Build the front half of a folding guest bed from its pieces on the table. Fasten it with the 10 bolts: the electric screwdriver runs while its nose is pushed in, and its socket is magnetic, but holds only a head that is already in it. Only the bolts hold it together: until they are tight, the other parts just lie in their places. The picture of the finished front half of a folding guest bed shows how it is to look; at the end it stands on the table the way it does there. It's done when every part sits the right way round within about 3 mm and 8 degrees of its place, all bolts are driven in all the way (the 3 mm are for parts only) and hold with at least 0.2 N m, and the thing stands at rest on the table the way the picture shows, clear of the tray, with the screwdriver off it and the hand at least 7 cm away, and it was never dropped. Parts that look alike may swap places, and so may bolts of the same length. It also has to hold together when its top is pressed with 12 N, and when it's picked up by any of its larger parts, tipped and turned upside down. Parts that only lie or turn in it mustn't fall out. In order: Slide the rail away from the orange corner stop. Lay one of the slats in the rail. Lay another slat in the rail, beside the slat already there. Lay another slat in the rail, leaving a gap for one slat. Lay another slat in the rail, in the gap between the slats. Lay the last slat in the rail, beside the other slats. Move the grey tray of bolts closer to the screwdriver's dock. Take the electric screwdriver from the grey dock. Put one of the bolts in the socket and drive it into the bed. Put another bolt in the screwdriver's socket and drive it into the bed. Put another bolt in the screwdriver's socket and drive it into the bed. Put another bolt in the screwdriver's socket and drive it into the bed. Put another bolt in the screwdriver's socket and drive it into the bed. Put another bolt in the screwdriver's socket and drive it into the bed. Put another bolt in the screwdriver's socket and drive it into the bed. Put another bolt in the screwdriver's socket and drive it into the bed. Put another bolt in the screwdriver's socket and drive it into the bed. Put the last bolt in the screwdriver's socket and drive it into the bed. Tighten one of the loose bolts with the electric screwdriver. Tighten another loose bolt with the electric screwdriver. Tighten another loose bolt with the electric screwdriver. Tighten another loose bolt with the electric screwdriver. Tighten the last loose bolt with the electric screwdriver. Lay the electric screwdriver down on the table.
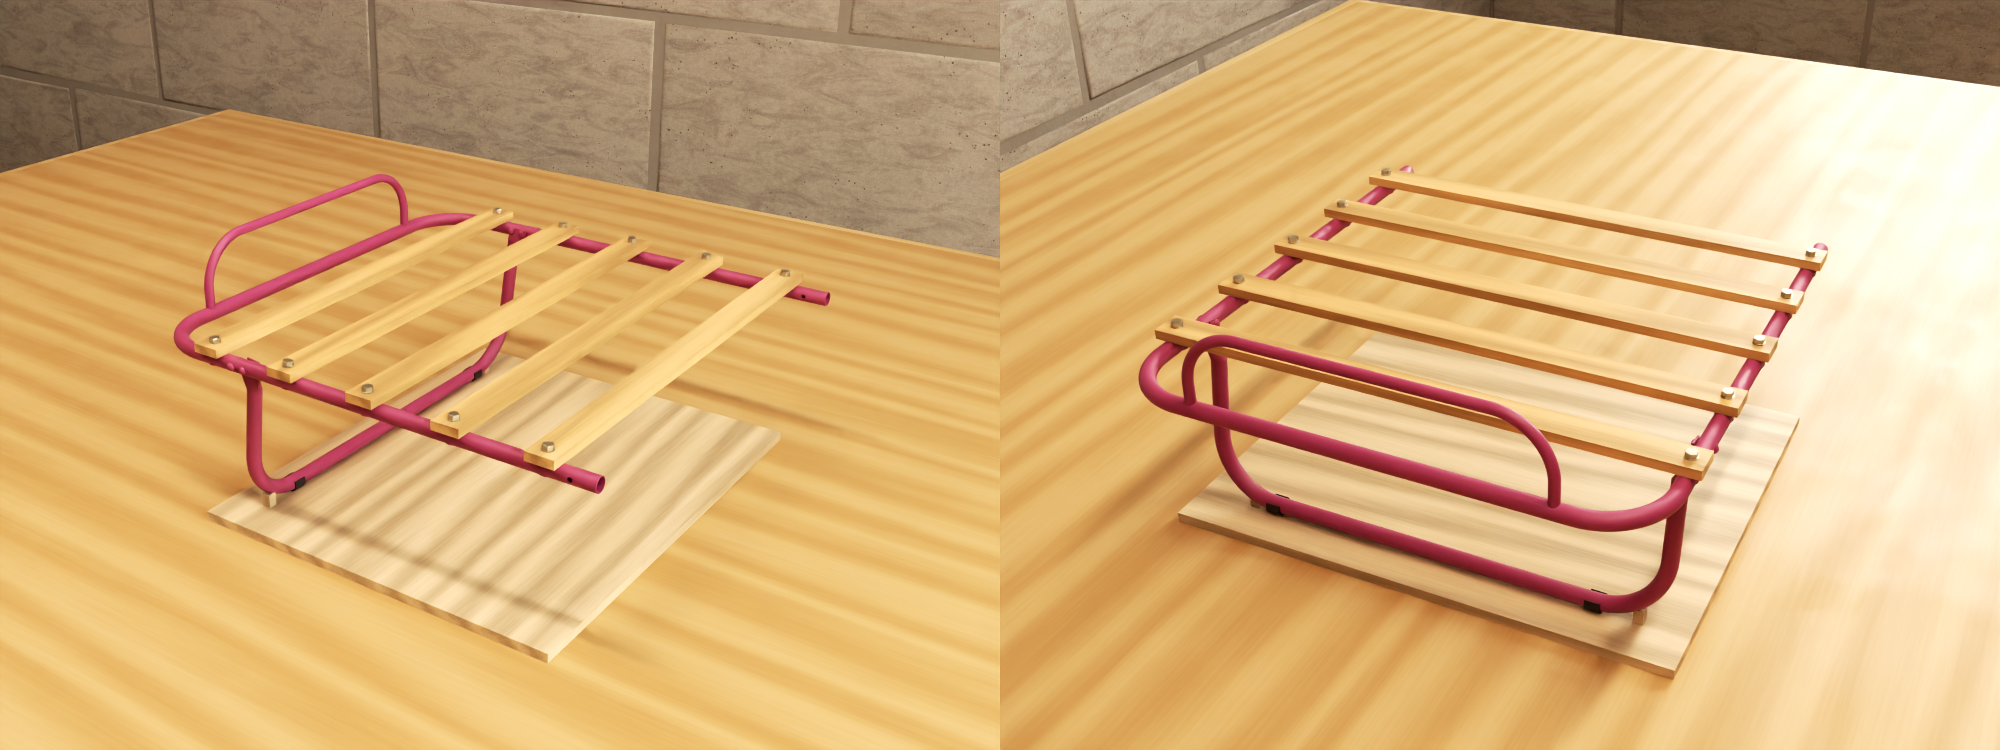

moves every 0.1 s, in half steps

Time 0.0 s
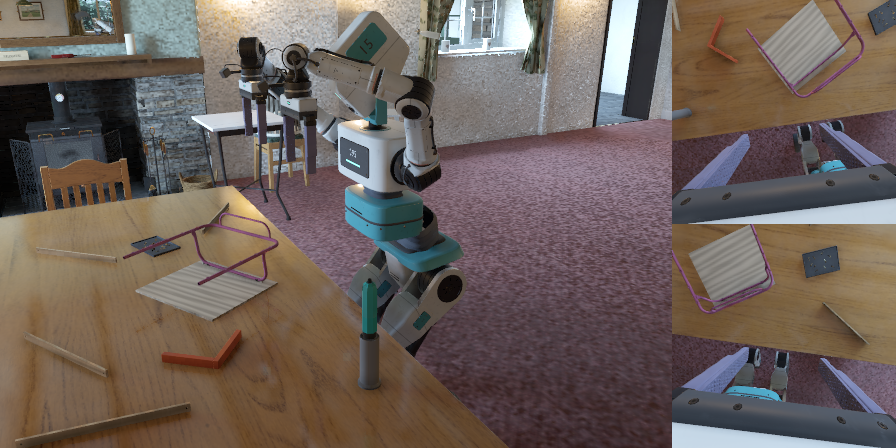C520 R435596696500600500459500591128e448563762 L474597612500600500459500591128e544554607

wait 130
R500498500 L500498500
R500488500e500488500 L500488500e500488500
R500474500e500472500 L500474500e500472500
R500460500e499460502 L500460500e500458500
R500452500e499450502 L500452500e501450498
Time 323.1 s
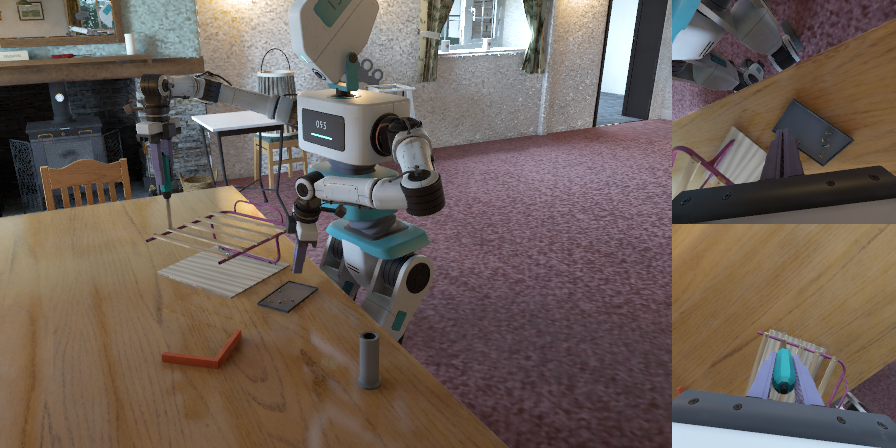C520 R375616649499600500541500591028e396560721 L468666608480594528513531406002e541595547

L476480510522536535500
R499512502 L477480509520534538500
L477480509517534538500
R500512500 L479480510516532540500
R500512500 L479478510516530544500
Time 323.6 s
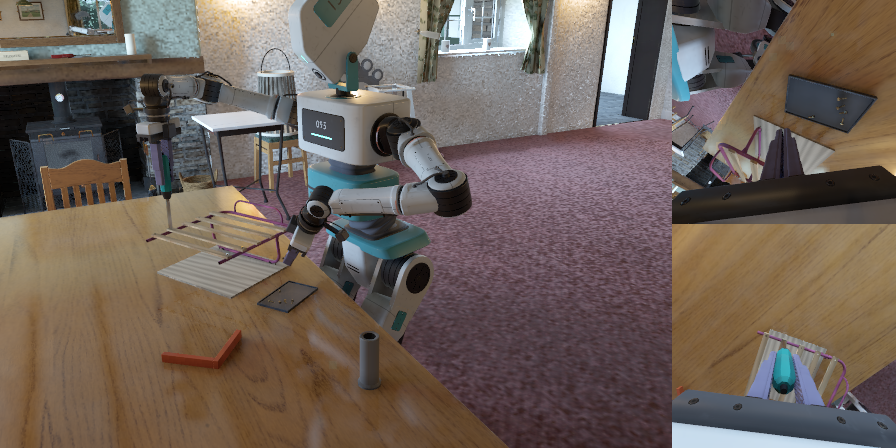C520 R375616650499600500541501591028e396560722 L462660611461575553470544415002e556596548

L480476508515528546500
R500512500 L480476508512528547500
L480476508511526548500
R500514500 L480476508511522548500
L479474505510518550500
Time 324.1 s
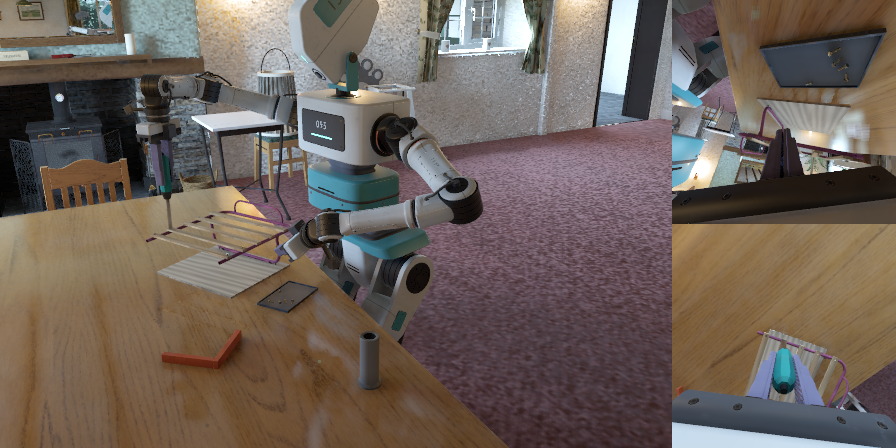C520 R375616649499600500541501591028e396560721 L456653613448547571434530431002e563600551

L479474505508516552500
L482474505508514552500
L485476504507512546500
L488482504506508538500
L491488503504504527500
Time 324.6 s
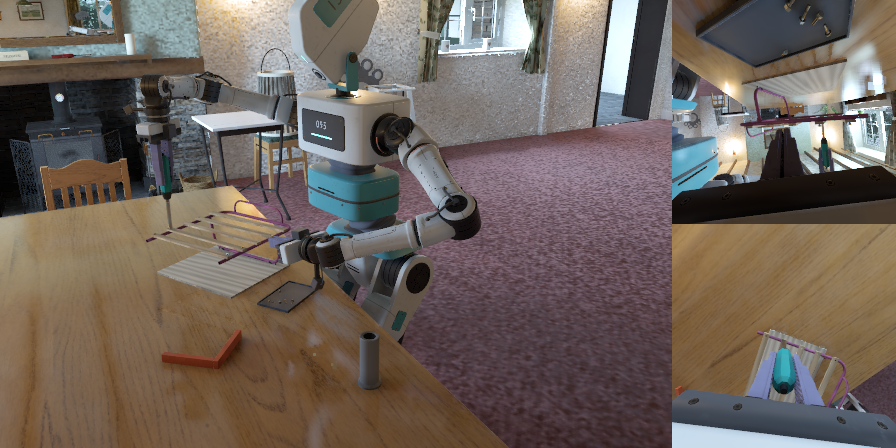C520 R375616649499600500540501591028e396560721 L452647614442519579420504440002e563611554

L494494501502502516500
L497498501
hold
hold
hold
hold
L500500500
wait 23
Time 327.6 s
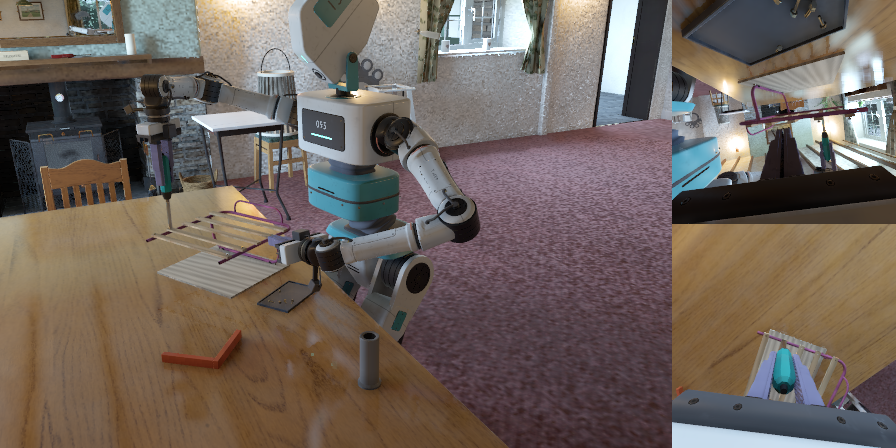C520 R375616649499600500541501591028e396560721 L452646614442516580419500441002e563613555

hold
hold
hold
hold
hold
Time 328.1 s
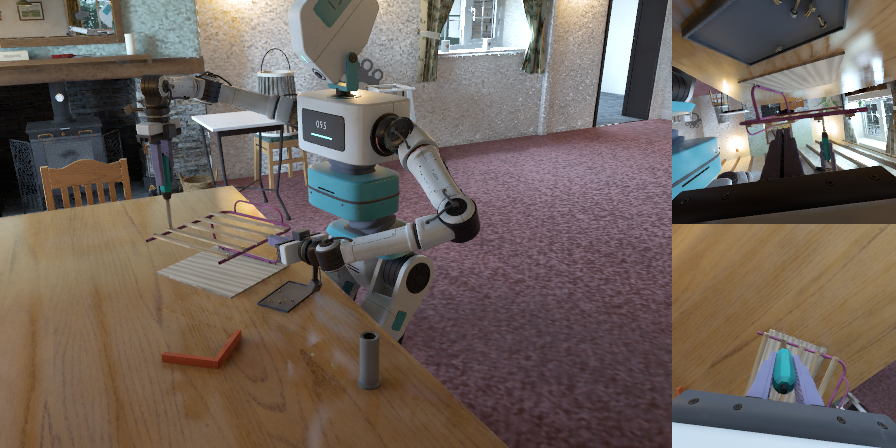C520 R375616649499600500541501591028e396560721 L452646614442516580419500441002e563613555

hold
hold
hold
hold
hold
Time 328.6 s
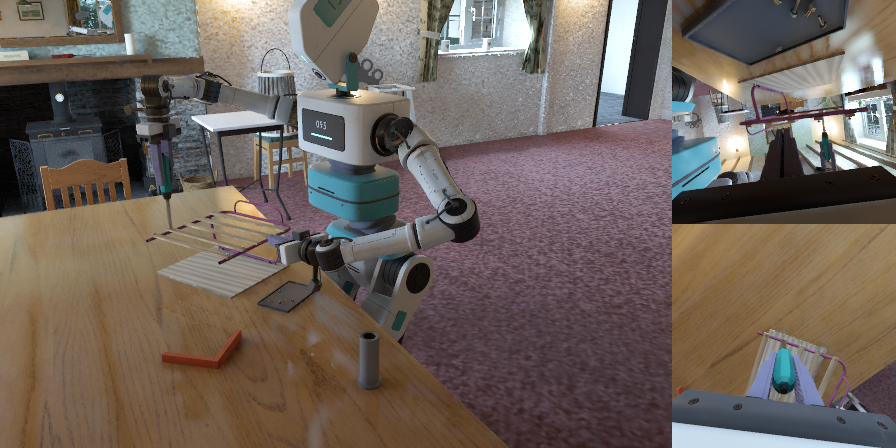C520 R375616649499600500541501591028e396560721 L452646614442516580419500441002e563613555

hold
hold
hold
hold
hold
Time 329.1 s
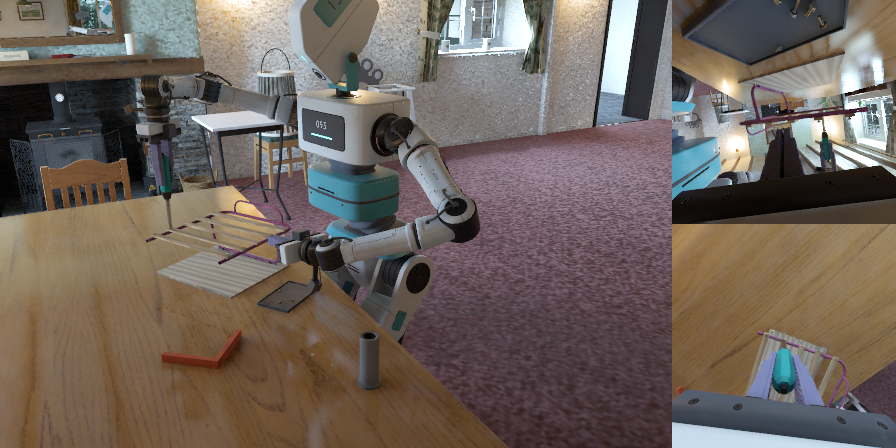C520 R375616649499600500541501591028e396560721 L452646614442516580419500441002e563613555

hold
hold
hold
hold
hold
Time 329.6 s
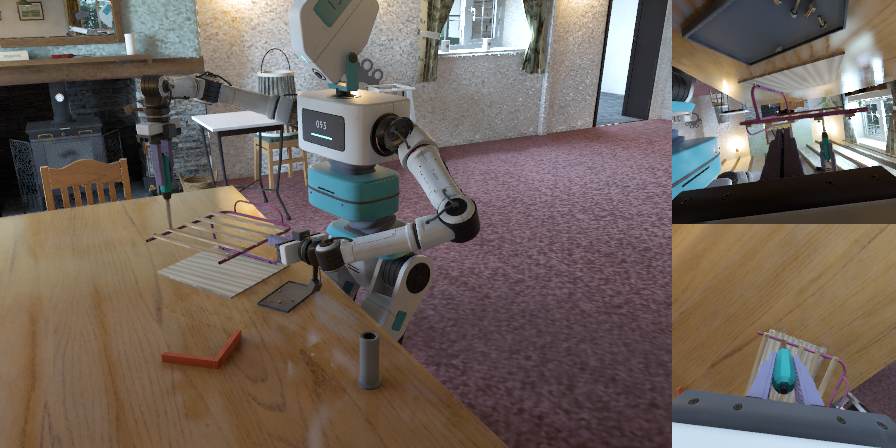C520 R375616649499600500541501591028e396560721 L452646614442516580419500441002e563613555

hold
hold
hold
hold
hold
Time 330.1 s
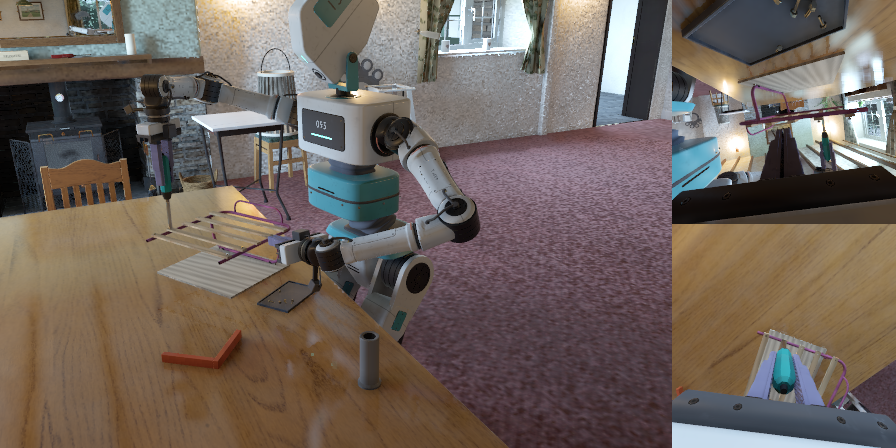C520 R375616649499600500541501591028e396560721 L452646614442516580419500441002e563613555

hold
hold
R499506502
R499496502
R499492502501496498500
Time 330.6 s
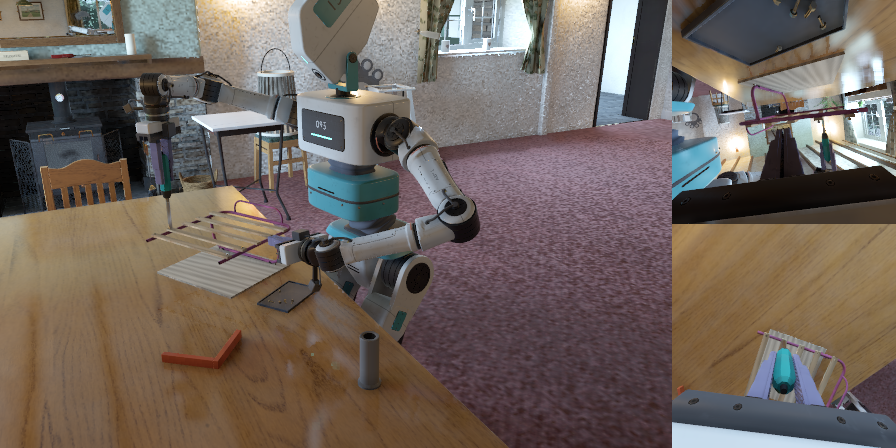C520 R375615650499600500540500592028e396560722 L452646614442516580419500441002e563613555

R500494500501490498500
R500490500
R502482501
R504460501
R504440501
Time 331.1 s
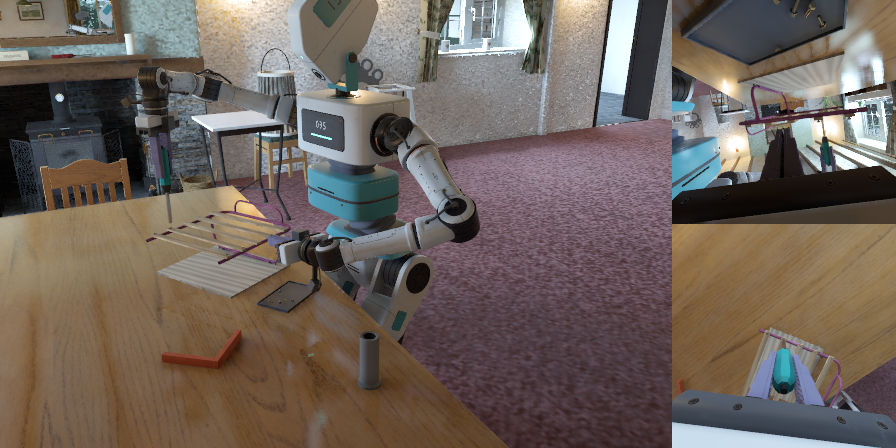C520 R375609650500600500537500593028e397559721 L452646614442516580419500441002e563613555

R524448490
R554472474
R575488461
R585492456
R588494456500502500500
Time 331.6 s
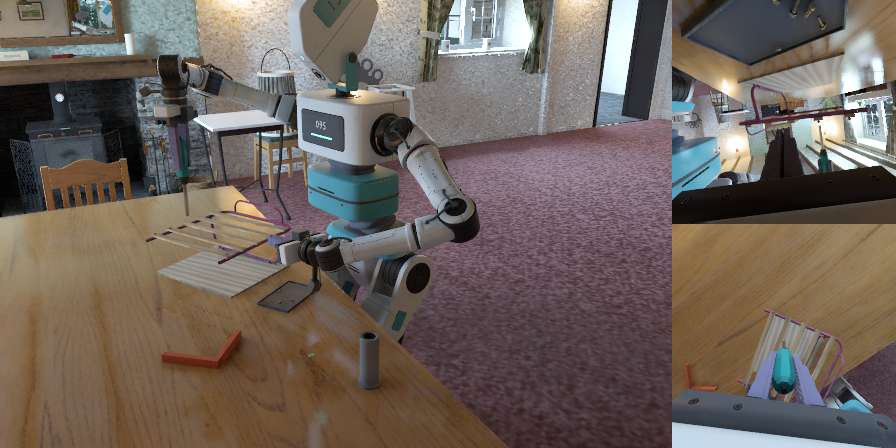C520 R393603641499600500537500593028e398554715 L452646614442516580419500441002e563613555

R590494457e512478465
R590492460500502500500
R590490460
R589488459498502499500
R590490457
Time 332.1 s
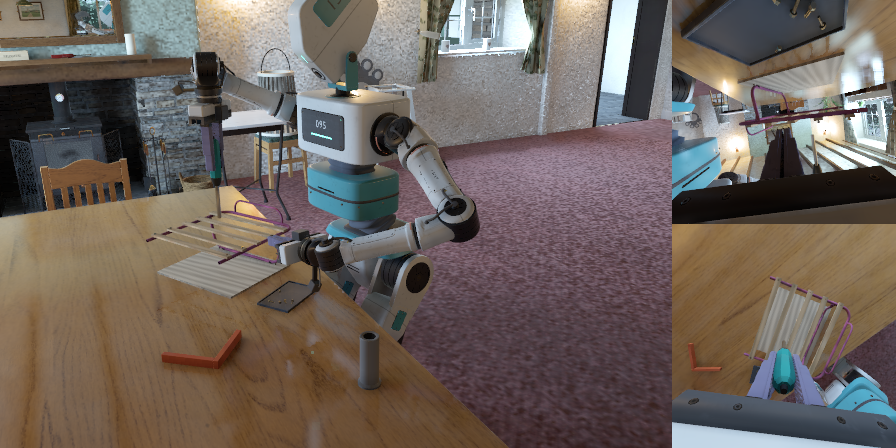C520 R418601629499600500539500592028e403548703 L452646614442516580419500441002e563613555

R590492457
R593492459e534476446
R593490459500502500500
R591490458
R582496461499502497500
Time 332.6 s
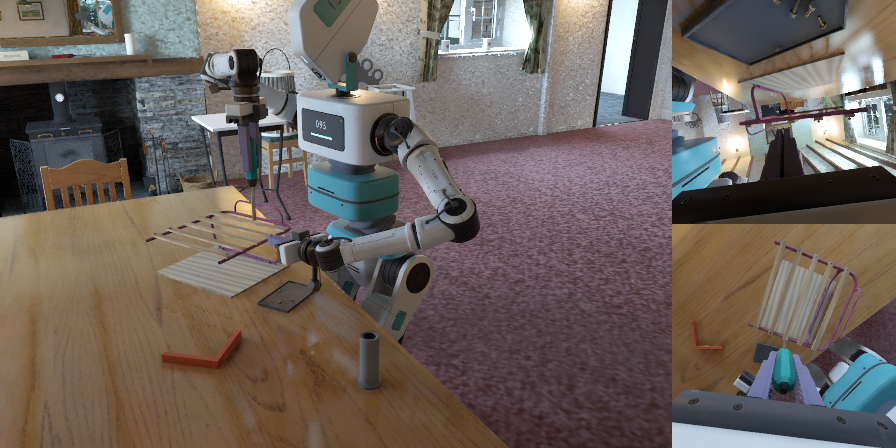C520 R443599618499600501540500592028e413543687 L452646614442516580419500441002e563613555

R567502468
R542512480
R518520491
R504518498
hold
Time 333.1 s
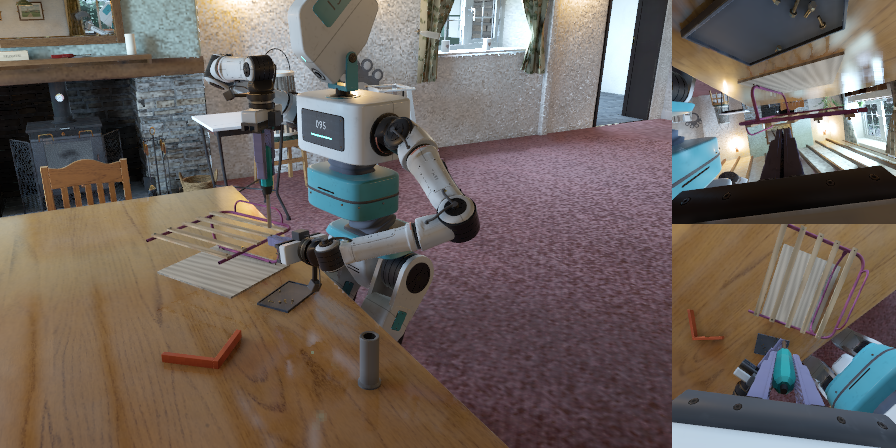C520 R451603614500600500540500591028e417543680 L452646614442516580419500441002e563613555

L500500500
hold
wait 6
R503502499
R507512497
R507516497
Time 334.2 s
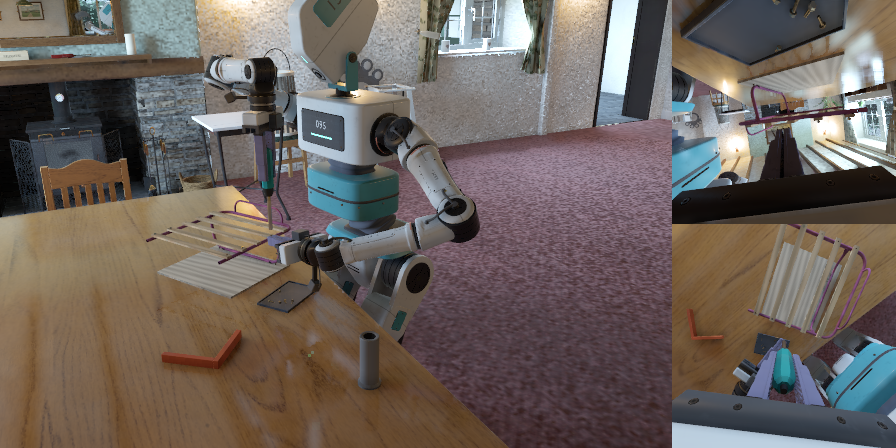C520 R452605614500600500540500592028e417544680 L452646614442516580419500441002e563613555

R504512498
R501508498
R500506500
R500504500
R500502500
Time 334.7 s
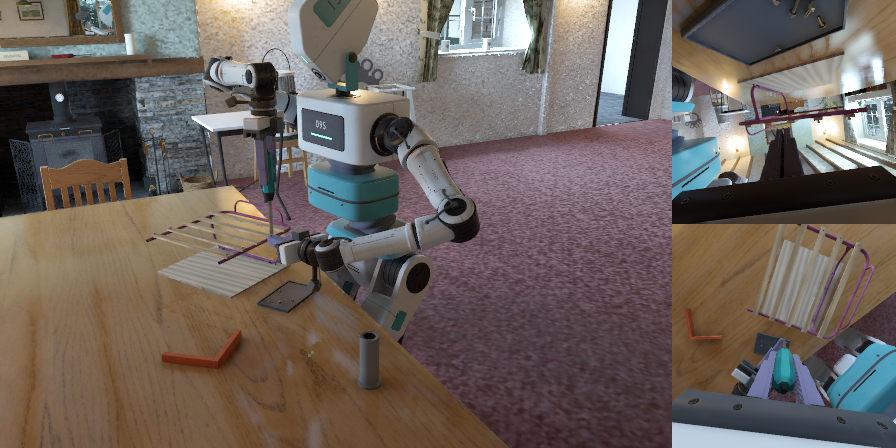C520 R452607613500600500540500592028e416545679 L452646614442516580419500441002e563613555

R500502500
R500502500
R500504500
R499506502
R499510502
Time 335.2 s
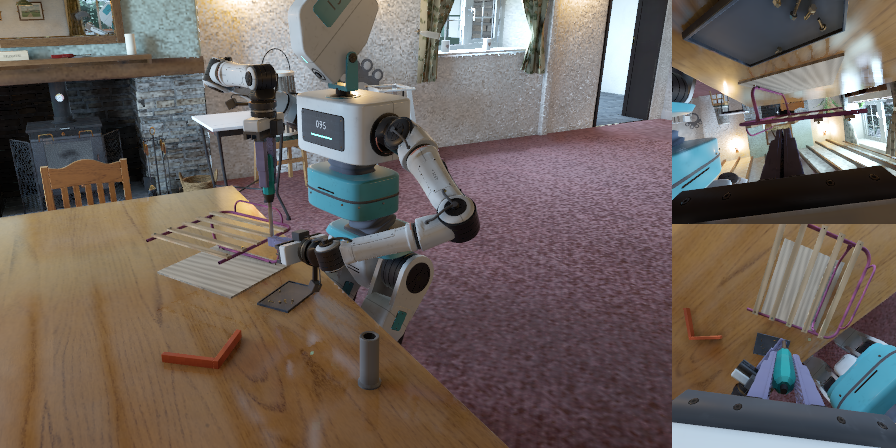C520 R452608613500600500540500592028e416545679 L452647614442517579419500441002e563613555

R499512502
R500512500
R500512500
R500512500
hold
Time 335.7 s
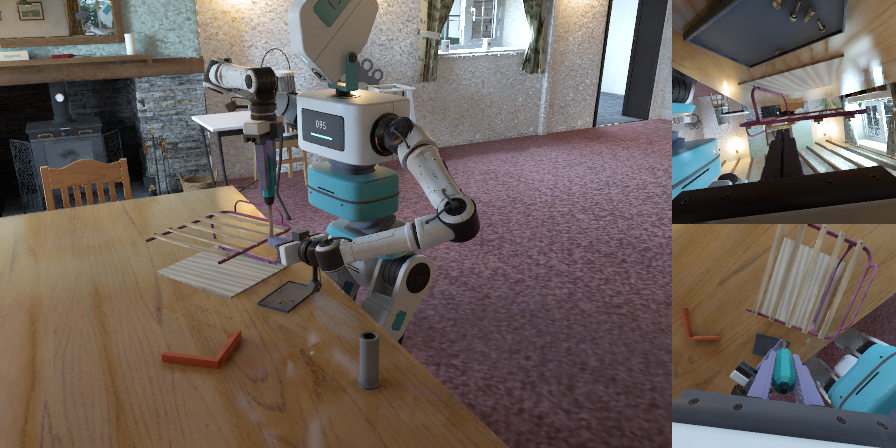C520 R452610613500600500540499592028e416546679 L452647614442517579419500441001e563613555

R500504500
R502496501
R502494501
hold
L500498500502498501500
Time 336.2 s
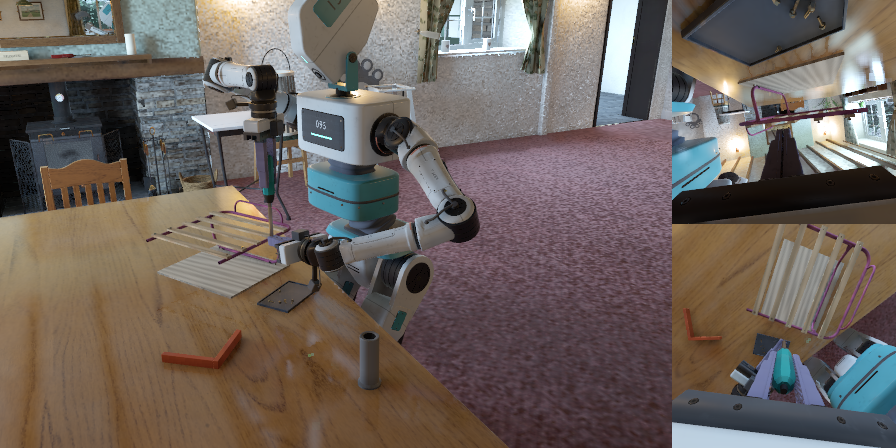C520 R452608613500600500540500591028e416546679 L452646614442516579419500441001e563613555

hold
hold
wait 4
R500502500500500500500
hold
hold
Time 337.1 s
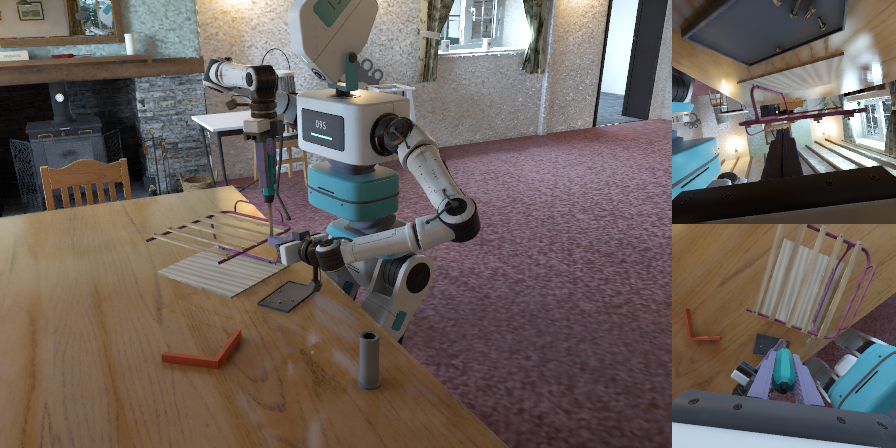C520 R452609613500600500540500591028e416546679 L452646614441516579420500440000e563613555

hold
L500498500502500501514
L500498500500500500512
hold
hold
hold
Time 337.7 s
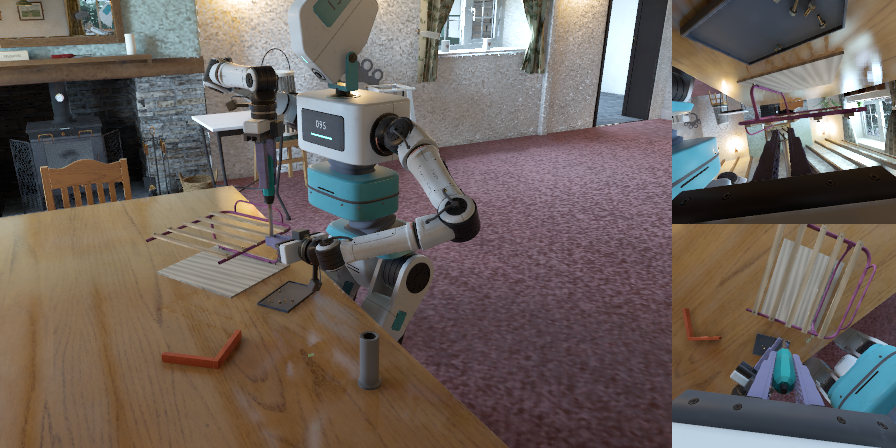C520 R452609613500600500540500591028e416546679 L452646614441516579420500440015e564613555

R500488500 L508502491
R497474501 L520498477
R482472512e497484519 L521502469493500488500
R460480526 L514514468484500474500
R448496535 L504522473477496463500
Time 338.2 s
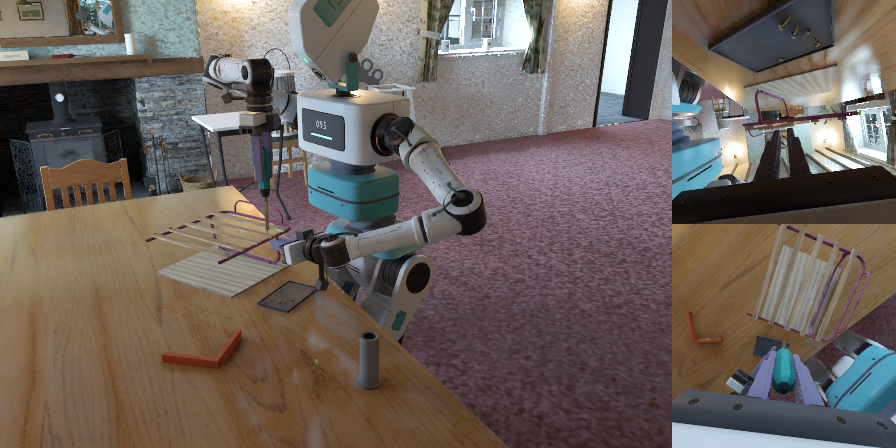C520 R448604616500600500540500591028e414544683 L456647608443526578420504440013e566607554

R448510530 L497526476473494458500
R465518520 L494528477471492457500
R486522510 L493528478471488457500
R498516503 L494528477471486457500e455472481
L495528475470486458500
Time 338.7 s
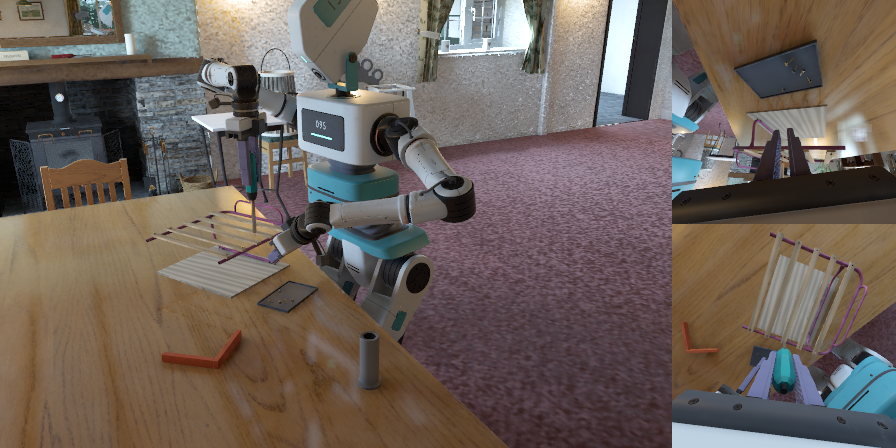C520 R440609621500600500540500591028e409547689 L454655602456566561431518430013e558598549

L496526473469484460500
L496526473466482460500
L497524472466482460500
L497520472465480462500
L497520472464480464500
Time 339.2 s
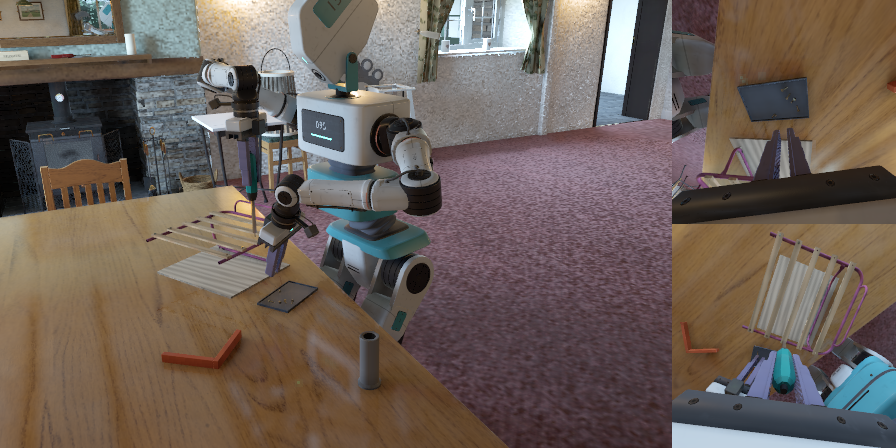C520 R440609621500600500540500591028e409547689 L453662594478593530450516415013e538594546

L499520473465480466500
L500524476466480472500
L499528480470484477500
L499532487480490484500
L499534494
